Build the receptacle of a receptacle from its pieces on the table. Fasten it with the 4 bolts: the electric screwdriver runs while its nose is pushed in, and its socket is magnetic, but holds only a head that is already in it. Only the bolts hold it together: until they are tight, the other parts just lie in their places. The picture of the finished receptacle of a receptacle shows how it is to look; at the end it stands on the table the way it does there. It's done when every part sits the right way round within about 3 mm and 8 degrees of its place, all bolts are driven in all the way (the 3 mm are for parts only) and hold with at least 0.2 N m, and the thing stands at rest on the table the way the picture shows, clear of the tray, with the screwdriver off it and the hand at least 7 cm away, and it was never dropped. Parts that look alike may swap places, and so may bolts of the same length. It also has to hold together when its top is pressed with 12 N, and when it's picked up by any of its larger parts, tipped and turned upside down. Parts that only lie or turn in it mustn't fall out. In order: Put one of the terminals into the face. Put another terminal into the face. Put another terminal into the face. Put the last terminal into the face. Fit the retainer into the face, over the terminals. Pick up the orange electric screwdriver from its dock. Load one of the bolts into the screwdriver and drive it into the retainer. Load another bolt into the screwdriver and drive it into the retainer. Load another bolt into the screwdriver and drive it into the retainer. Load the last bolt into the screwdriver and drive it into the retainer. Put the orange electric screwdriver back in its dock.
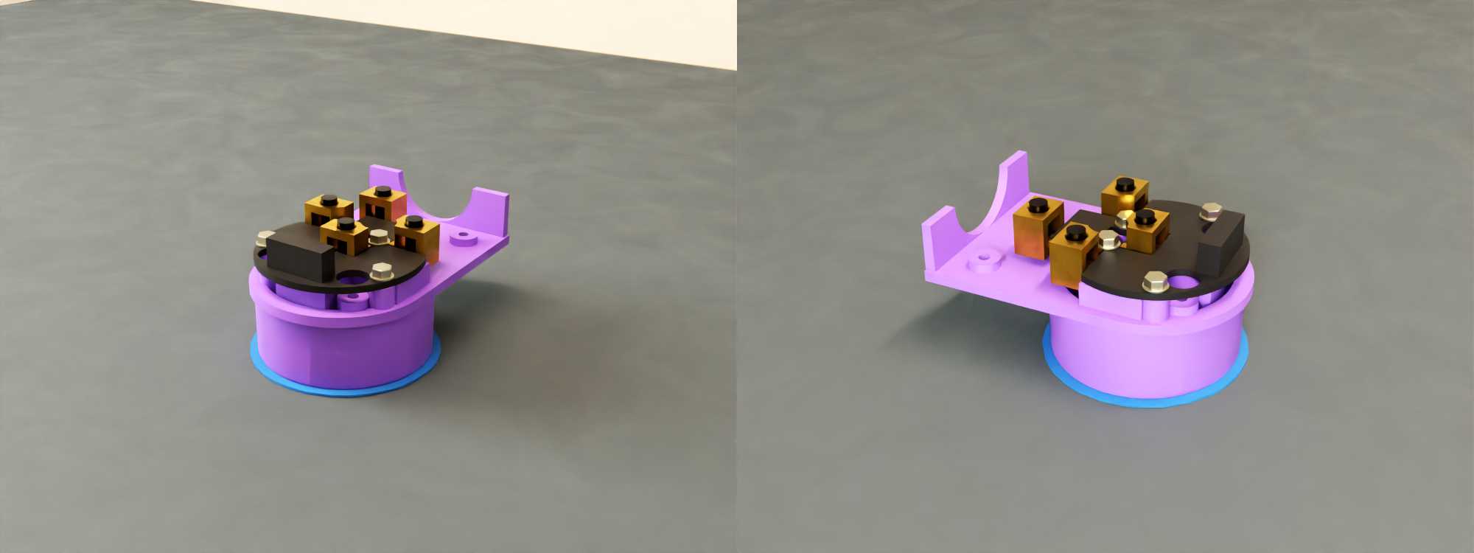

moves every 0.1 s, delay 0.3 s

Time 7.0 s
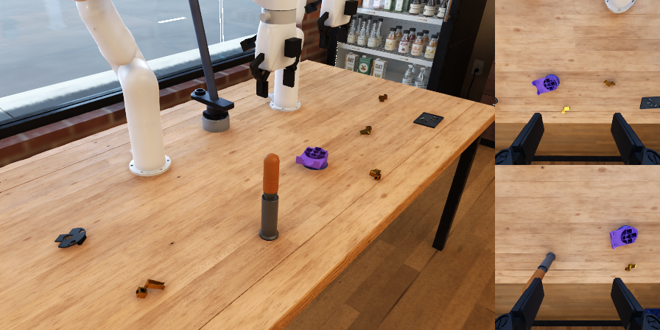C531 R515584484500600500569500572089e411520507 L563576560500600500569500572089e552523665

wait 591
R502501503500502499500 L502503501500499500500
R506503508500504498460 L505508502500497500460
R513506517500508496460 L511517504500493500460
R521509526500513493460 L517526506500490500460
R527511534500517491460 L522535509500487500460
R529512538500520489460 L523540511500485500460
R531512541501520488463 L525543512500483500461
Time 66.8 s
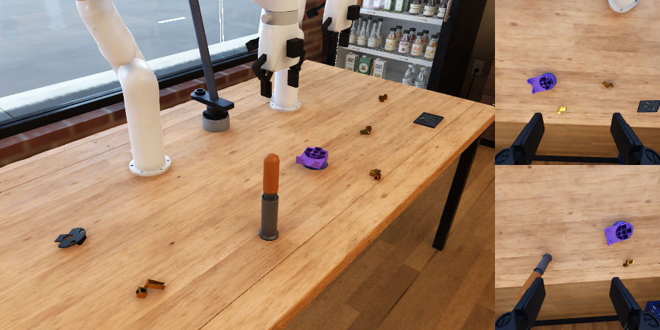C531 R519586489504600500576497565082e411520507 L567581561500600500564500577084e552524666

R532512540502520488500 L526542511499483500500
R534512540503521488500 L527544512499483500500
R533514540504520488500 L527543512499484499500
R535514540505520487500 L526544513500483499500
R536514541505520487500 L525542513500483500500
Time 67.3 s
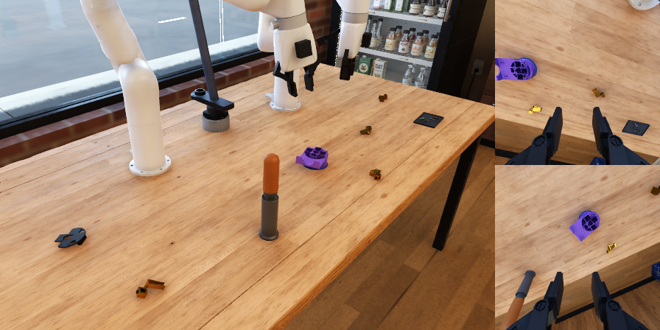C531 R536592509522597496592480535036e415518511 L579603567499600500539500592038e550524667

R534513539506518487500 L525541512500484500500
R532512537506517487500 L527542512499483499500
R524510528505513490500 L525541510499484499500
R516506519504508493500 L522538508499486499500
R510502509502505496500 L517531506500489499500
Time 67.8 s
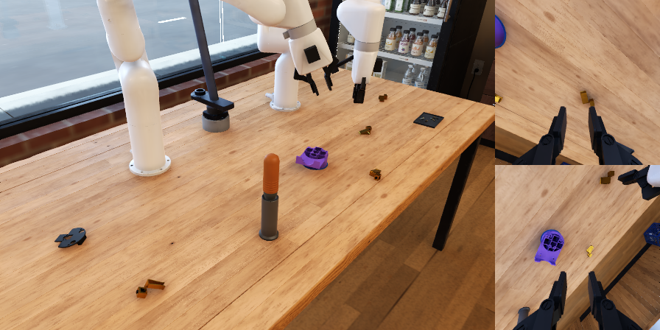C531 R554599530541591494591459499031e427517518 L593625573499600501510499599031e548521659

R504501504501502498500 L512521504500492499500
L507511502
hold
hold
L500500500500499500500
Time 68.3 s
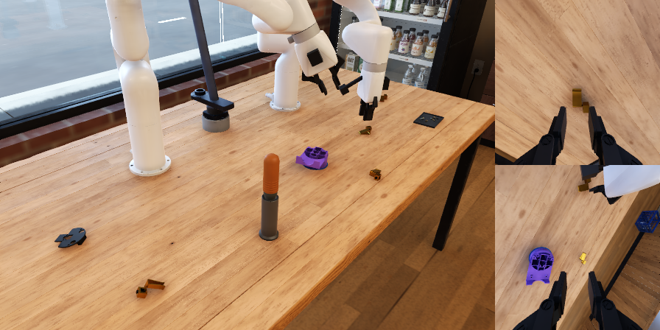C531 R560601537548588493586452486031e434518521 L602641576500600501489499599031e548518642

hold
hold
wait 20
L500503499
L499508499
L498515499
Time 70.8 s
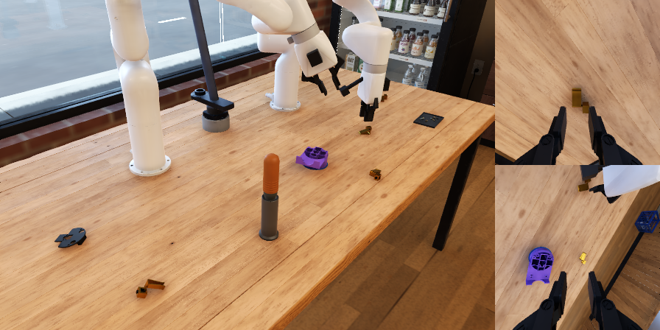C531 R560601537548587493586452486031e434518521 L603641576500600500488500599031e548518641

L498522499500501500500
L498525499
L500522501
L501515501
L500511501
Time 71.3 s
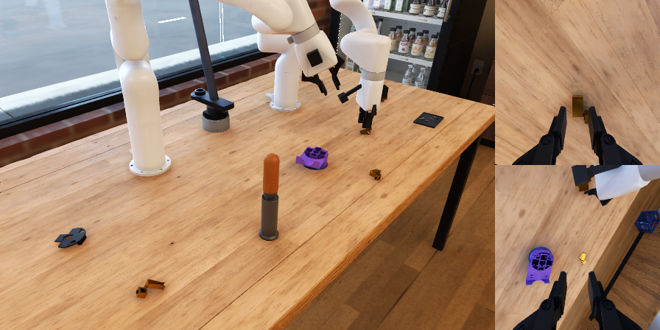C531 R560601537548587493586452486031e434518521 L602649576499600501489499599031e548518633

L499506500
hold
L500501500
hold
L500500500500500500469
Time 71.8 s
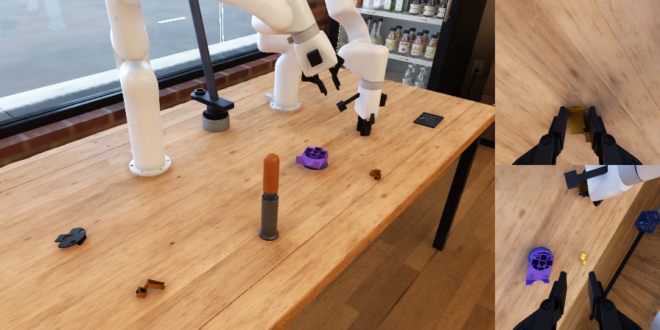C531 R560601537548587493586452486031e434518521 L602655576500600500489500599031e547520622

hold
hold
hold
hold
hold
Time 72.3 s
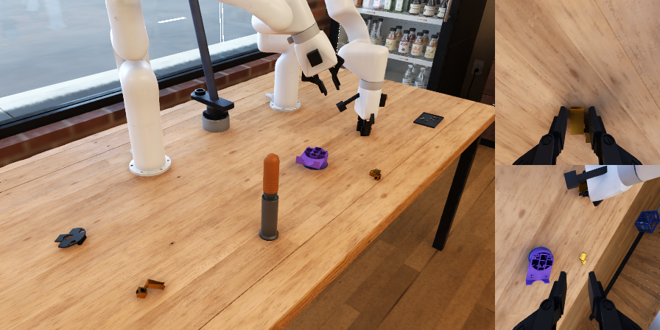C531 R560601537548587493586452486031e434518521 L602655576500600500489500599027e547520621

hold
hold
hold
hold
hold
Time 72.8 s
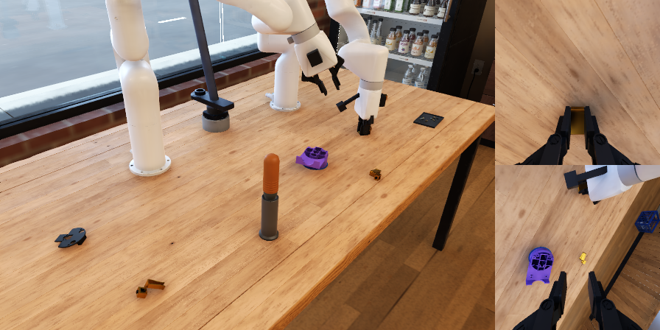C531 R560601537548587493586452486031e434518521 L602655576500600500489500599017e547520621

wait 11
L500498500
L500494500
L500488499500499500500
L500480499500498501500
L499475498501495502500
L498476495501489504500
L495482493502483506500
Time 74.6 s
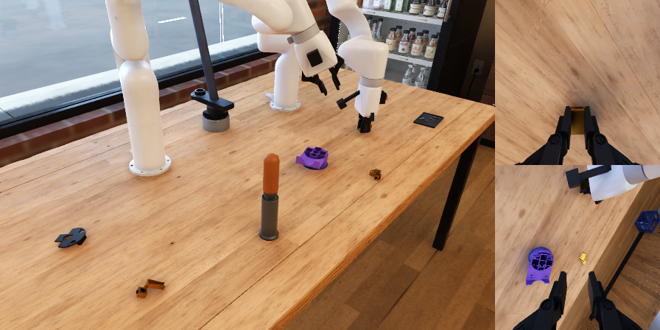C531 R560601537548587493586452486031e434518521 L602652576500600500488500599017e547519625

L493487489503476507500
L492490487505472508500
L490493486506470509500
L491493487506470509500
L490494486507471509500
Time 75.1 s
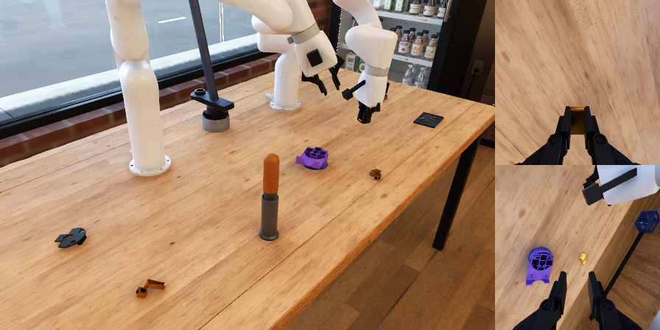C531 R560601537548587493586452486031e434518521 L599642572490600502459494591017e548518634

L491493486508470509500e495504475
L490493487510471509500
L491492487511472508500
L490493485512471508500
L490495486512472508500
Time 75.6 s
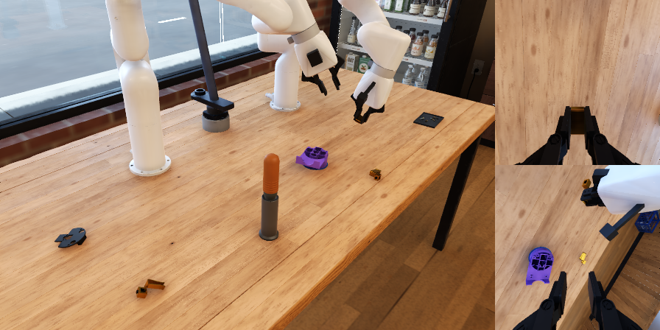C531 R560601537548587493586452486031e434518521 L594638565472596505420474555017e546520623

L491494486513472508500
L490494487515473508500
L490493486516473508500e498512474
L490494487516474508500
L491493486517474507500
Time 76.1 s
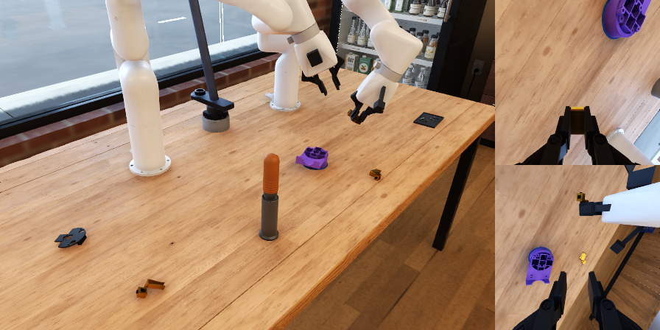C531 R560601537548587493586452486031e434518521 L589635558456590507410456501017e545523611

L491493488518475507500
L491493487519476508500
L491493487520476508500
L490493487521477507500e503516480
R501501500 L491493487522478507500
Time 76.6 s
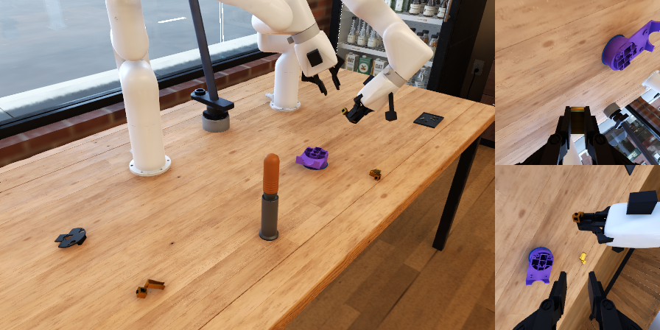C531 R560601537548587493586452486031e434518521 L584631551441580509429454447017e544529600

R502504500 L491494487522479507500
R504508499 L492494487523479507500
R507513498 L492494487522481506500
R510517498 L493495489519484505500
R511519498 L495496493513489504500
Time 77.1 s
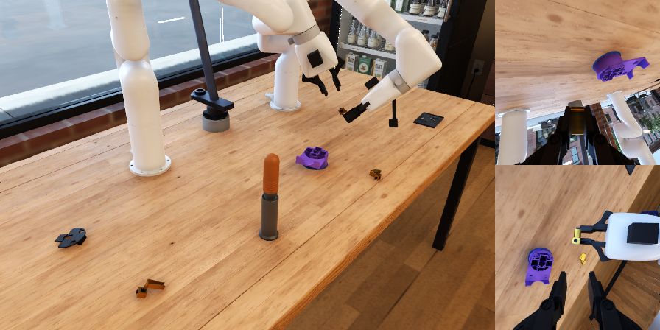C531 R560602537548587493586452487031e434518521 L579628544427568511464476410017e547537590

R509517499 L498497496508494503500
R506513499
R503507500
L499500500
hold
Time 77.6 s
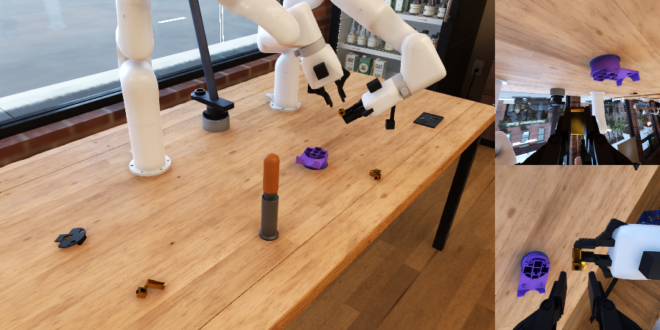C531 R565611536547588493587452486031e442520524 L576625539420559512485500401017e550542585

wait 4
R501500500
hold
R500500500
hold
hold
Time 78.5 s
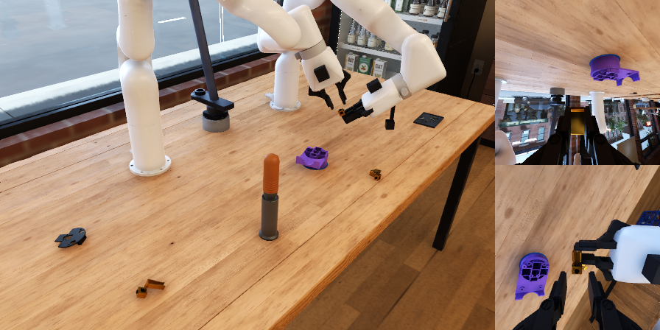C531 R566612536548587493586451487031e443520524 L576625539420559512485500401017e550542585

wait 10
R501502500
R502506501
R504510501499500500500
R506512500499500499500
R506512500
R504508499
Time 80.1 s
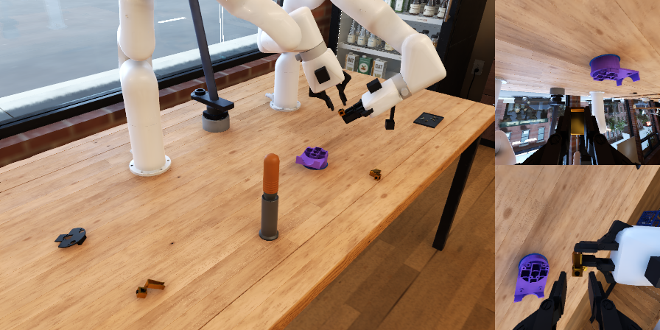C531 R566614536548588492586452487031e444520524 L576625539420559512485500401017e550542585

R503504500
hold
hold
R500499500500500500469
hold
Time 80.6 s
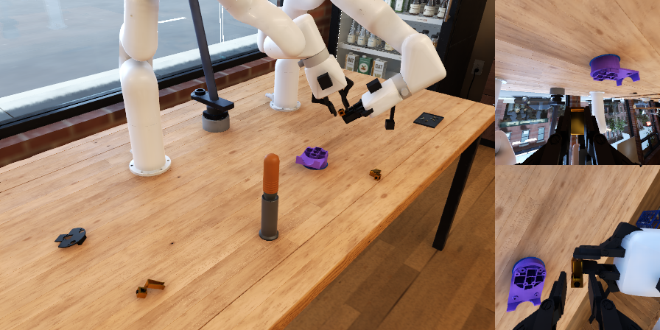C531 R569618536549587492586451487031e448522526 L576625539420559512485500401017e550542585

R500500500
hold
hold
hold
hold
hold
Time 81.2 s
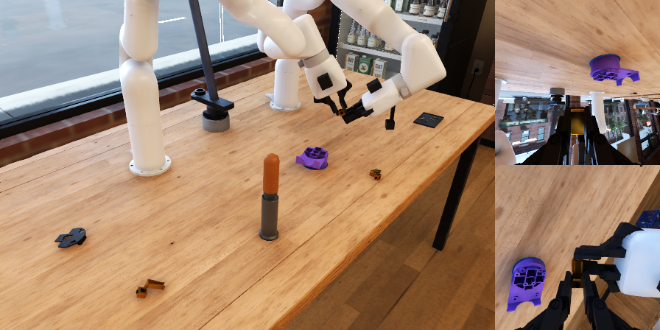C531 R569618536549587492586451487016e449522526 L576625539420559512485500401017e550542585

hold
hold
hold
hold
R500500500
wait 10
L500500500500500500516
hold
hold
hold
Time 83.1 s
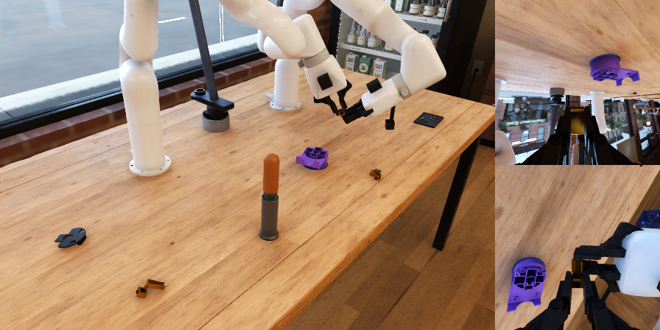C531 R569618536549587492586451487016e449522526 L576625539420559512485500401017e550542585

hold
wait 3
L501499500
L504497500
L509494499
R498498499501501501500 L516490501499501499500
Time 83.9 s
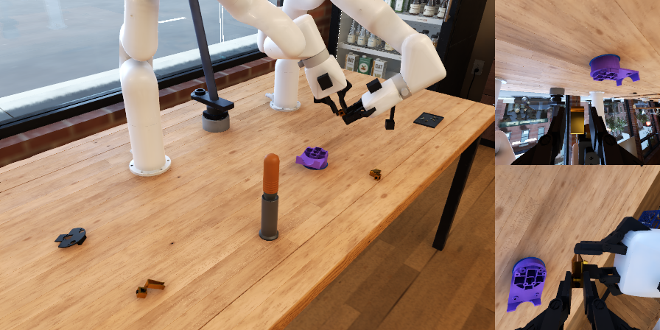C531 R569618536548587492586451487016e449522526 L576625539420559512485500401033e550542585

R495498496501502503500 L522488505497502498503
R490500490503505508500 L526491515494504497503e506498504
R485505483506509513500 L527497527491507495497
R482509475508512519500 L524503537488509493500
R479515472508514523500 L522506542487511492500
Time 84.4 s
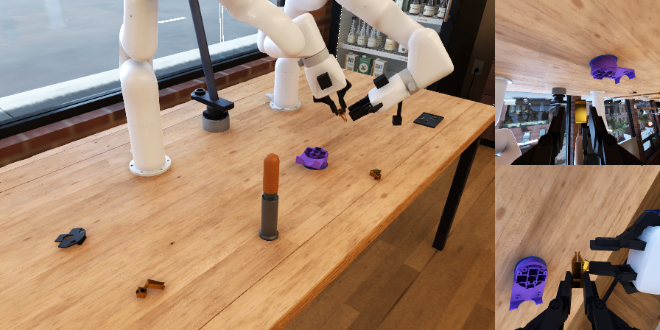C531 R568617535547588492587452485016e448521525 L582622540421560512484498401034e553543586

R480519472507515523500 L522509545487512491500e492481519
R483521477506513520500e522509502 L522509546486514491500
R489521484504508514500 L522509546487514491500
R494520491502505508500 L522509547488514490500
R497516496 L523509547488514490500
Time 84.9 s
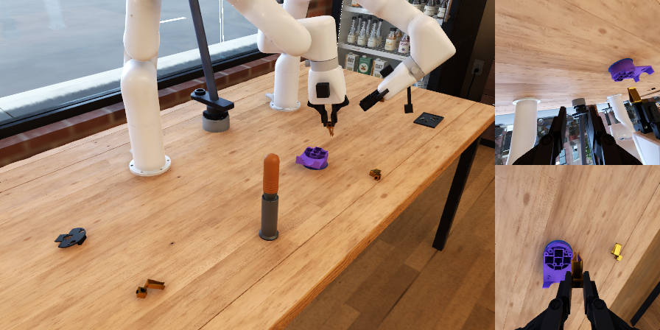C531 R558624523514599497591486461016e452523523 L595623559431572510466480408031e552535593

R499510499500501501500 L524509545488515490500e497486525
L525509546489515490500
L524509545490516490500
L524508547491516490500
L522508545492516490500
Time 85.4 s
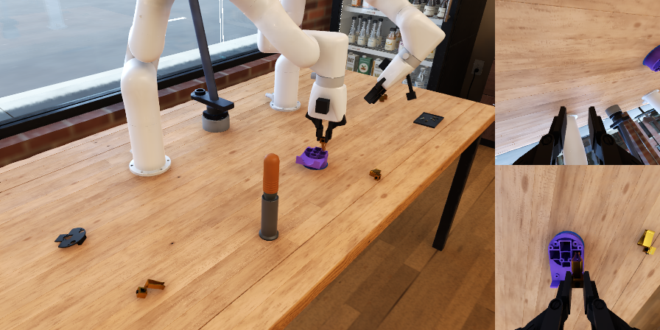C531 R555632518500600500588500453016e459526524 L607628584446584507440468426031e550526606

L522508545492516489500e499490533
L521509545492517489500
L522509544493517489500
L525510548494517489500
L525509545494518489500
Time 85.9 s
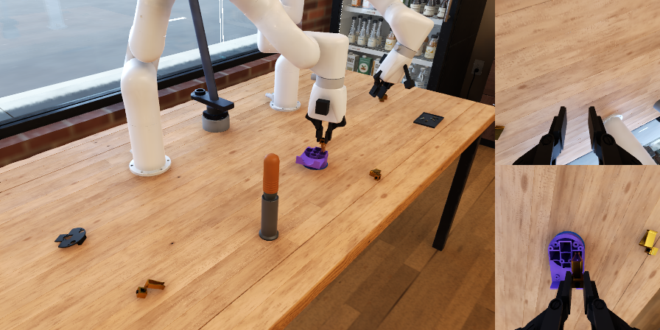C531 R555633518500600500588500453016e459526524 L620632608464593505417470453031e551521621

L524509546495518489500
R500500500 L525508547496517489500
L524508545497517489500
L522508542497516490500
L518507539498514491500
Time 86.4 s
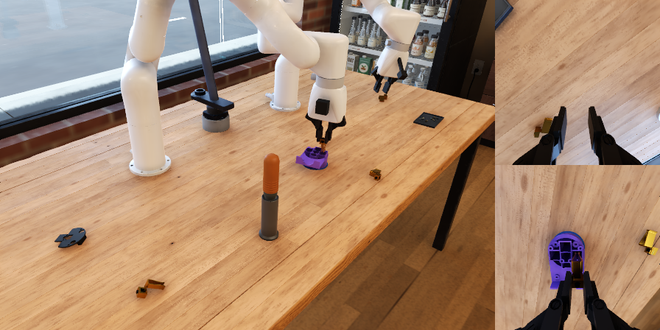C531 R555633518500600500588500453016e459526524 L631637632483598502403483485031e552519632

L514505527499510493500
L509503518500506495500
L505502507
hold
hold
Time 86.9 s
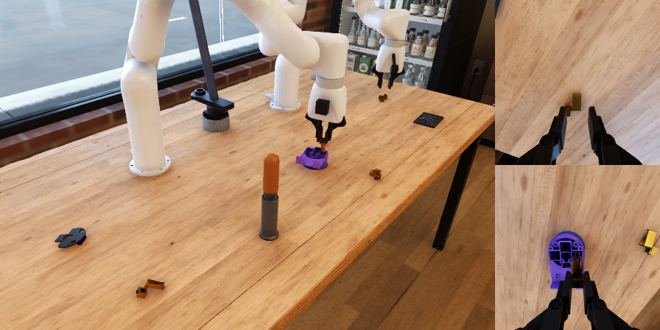C531 R555633518500600500588500453016e459526524 L641641653499600500401499512031e558521629

hold
hold
hold
hold
hold
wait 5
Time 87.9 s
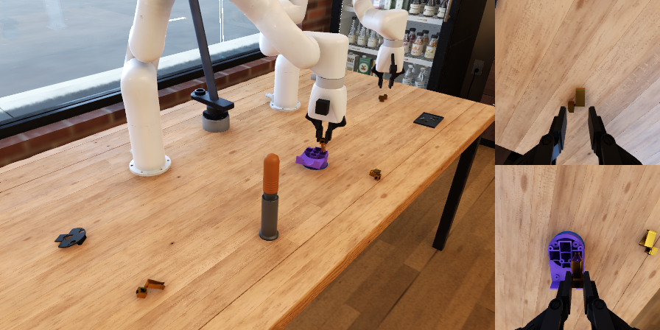C531 R555633518500600500588500453016e459526524 L643641655501600500401501514031e559521629

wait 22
R500500499
R499501499501500499500
R498502498502501498500
R498502498503501498500
R499502499
R499503500
R499504501501500500500
R499503500
